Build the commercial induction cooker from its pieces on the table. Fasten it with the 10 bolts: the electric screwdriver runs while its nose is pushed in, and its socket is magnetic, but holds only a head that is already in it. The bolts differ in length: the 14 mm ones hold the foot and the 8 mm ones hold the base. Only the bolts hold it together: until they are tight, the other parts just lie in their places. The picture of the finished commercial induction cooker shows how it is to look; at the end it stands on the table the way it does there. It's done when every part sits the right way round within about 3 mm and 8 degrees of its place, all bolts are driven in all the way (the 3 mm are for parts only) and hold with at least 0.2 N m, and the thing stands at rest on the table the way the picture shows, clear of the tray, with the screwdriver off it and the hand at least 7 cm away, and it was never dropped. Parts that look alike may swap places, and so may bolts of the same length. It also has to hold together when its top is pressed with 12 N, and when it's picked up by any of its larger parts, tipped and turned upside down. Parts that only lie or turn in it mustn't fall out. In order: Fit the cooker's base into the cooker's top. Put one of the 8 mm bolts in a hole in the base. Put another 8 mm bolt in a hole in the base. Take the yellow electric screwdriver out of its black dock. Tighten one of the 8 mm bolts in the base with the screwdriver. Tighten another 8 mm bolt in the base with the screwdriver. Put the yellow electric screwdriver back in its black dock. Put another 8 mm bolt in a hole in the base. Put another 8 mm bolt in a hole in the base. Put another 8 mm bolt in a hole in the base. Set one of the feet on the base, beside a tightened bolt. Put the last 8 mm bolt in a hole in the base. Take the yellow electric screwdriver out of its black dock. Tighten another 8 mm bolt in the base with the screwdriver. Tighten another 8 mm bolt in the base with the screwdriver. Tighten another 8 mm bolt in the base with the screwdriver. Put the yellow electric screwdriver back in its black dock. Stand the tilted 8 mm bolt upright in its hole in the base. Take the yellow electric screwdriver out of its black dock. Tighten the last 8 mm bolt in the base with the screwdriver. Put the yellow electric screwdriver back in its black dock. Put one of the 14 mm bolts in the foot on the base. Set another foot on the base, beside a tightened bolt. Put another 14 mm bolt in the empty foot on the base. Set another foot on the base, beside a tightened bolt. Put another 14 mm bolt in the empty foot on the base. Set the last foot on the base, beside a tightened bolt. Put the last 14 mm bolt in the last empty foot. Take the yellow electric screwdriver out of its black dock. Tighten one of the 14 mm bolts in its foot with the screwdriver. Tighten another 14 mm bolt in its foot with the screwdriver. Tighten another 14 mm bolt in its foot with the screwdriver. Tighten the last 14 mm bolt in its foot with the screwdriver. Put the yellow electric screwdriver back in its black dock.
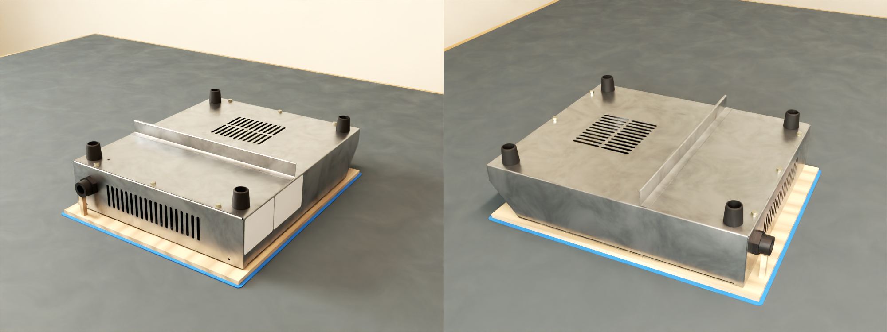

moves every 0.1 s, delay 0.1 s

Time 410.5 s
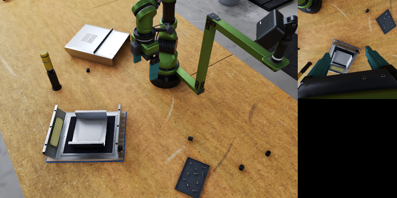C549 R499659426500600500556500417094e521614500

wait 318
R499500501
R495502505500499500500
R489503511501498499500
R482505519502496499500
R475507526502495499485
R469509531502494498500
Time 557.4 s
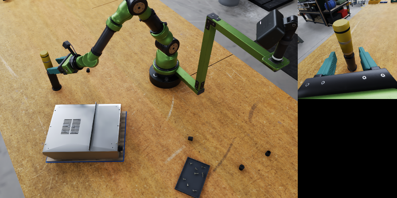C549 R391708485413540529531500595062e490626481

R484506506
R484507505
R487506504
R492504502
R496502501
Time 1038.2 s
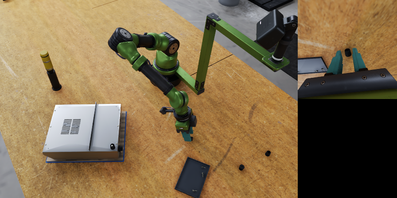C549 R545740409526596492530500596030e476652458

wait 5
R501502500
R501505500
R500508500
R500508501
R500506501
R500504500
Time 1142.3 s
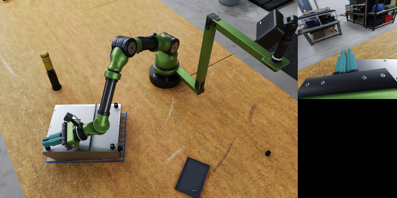C549 R402718387405524482481497598005e480654453

hold
R500502500
hold
hold
R500501501
R500502501
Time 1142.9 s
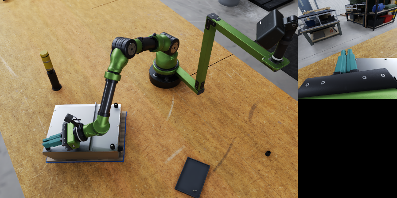C549 R402720387405524482481497598005e479655452

hold
R500501500
hold
R500501500
hold
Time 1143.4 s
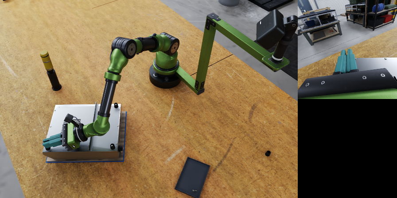C549 R402720387405524482481498598005e479656452

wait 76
R500500500500500500514
R500500500500500500507
hold
hold
hold
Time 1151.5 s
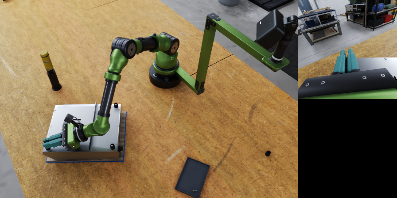C549 R402720387405524482481498598016e479656452

R500499500
R500497500
R500493500
R501491500
R505490499500500499500
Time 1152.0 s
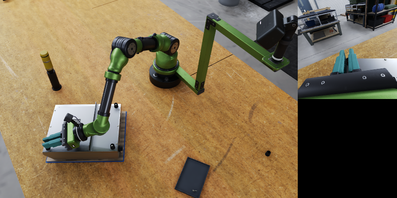C549 R402718387405524482481498598012e480654453

R510491498500500497500
R518493496499500495500
R525496494497500493500e505488506
R535498492497500490500
R543498492497500488504
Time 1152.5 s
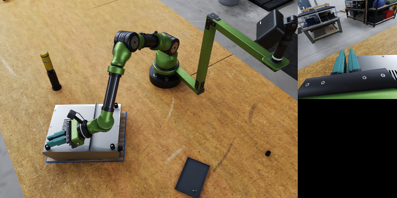C549 R412715385407532482481502598012e483648455

R550499492496500487500
R552500493496501486500
R554501491497501486500
R554501490497501486503e508492503
R554501491496501486500
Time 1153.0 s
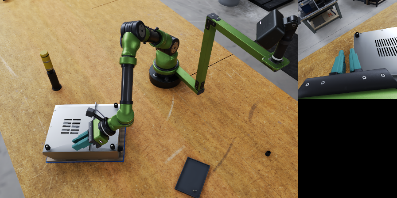C549 R436714382417551480483512598016e489641457

R554502493497501487500
R555501494497501487500
R556500495497501487505
R556501497498501487500
R556502498498502487500e507498498
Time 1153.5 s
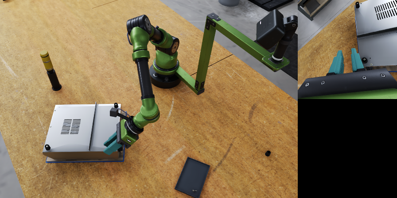C549 R466715378431569477489521597024e494637458

R555503499498502487500
R556504498498501487505
R557504498498502487500
R558504499499502488500
R557504501499502488500e507504492
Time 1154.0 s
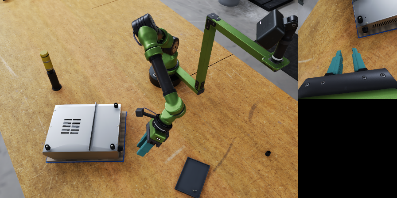C549 R500716378451584476499527596029e501636456

R556504502499502487500
R555504502499502487500
R556504503499502488504
R557505503499502488500e509508489
R558505503499502487500
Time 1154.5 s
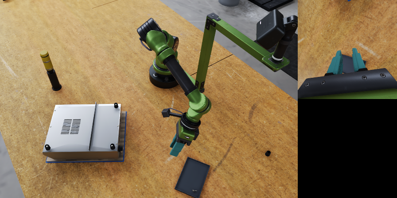C549 R531718379470592476509528596029e505639451

R557506504500503487497
R557505504500503487500
R557506505500502487500e511512487
R557507505500502487500
R557507506500503487500
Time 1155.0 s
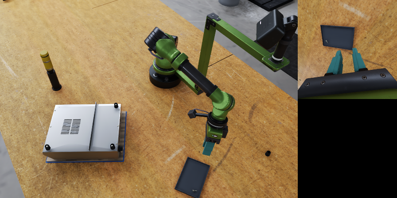C549 R563722382492597477520524595030e512645444

R557507506500503487500
R556509507501503486500e514518487
R555511508501503486500
R554511508501503486500
R554510508502502486500
